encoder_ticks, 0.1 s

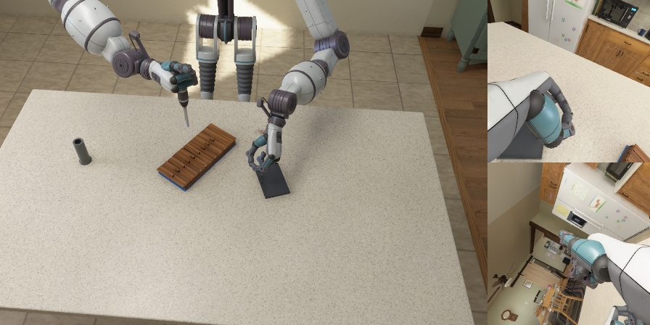R joints 109 46 -120 104 -115 -28 -62, 681 23 511, -26 96 6, 97 26 -3, 0, tips 85 117 98, 32 44 79, 7 43 72. L joints 22 33 -26 104 23 -52 84, 699 164 108, 28 -67 -69, -84 -52 16, 0, tips 25 -49 133, 28 -65 135, 9 -54 86. Torso joints 559. Base. Camera 1721 210 1376, -63 -4 -77, -8 100 1
3290,2568,680,3227,741,1728,1339,0,85,117,98,32,44,79,7,43,72,2300,2425,1753,3230,2313,1459,3004,0,25,-49,133,28,-65,135,9,-54,86,559,0,0,2048

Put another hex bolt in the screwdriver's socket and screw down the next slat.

3293,2569,678,3227,739,1731,1339,0,83,118,98,32,46,76,7,47,69,2285,2425,1759,3217,2392,1567,2979,0,25,-51,132,28,-64,135,9,-55,86,559,0,0,2048
